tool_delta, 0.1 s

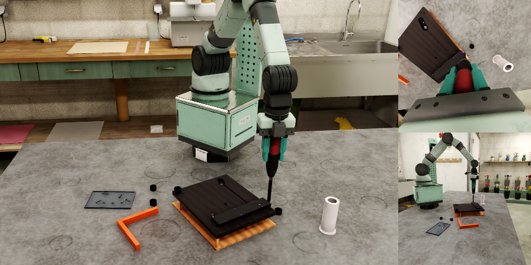R 209 499 971, 0 100 2, 100 0 6, 34. Camera 712, 0 40 92, 100 0 0

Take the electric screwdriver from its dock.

R499498499500500500490
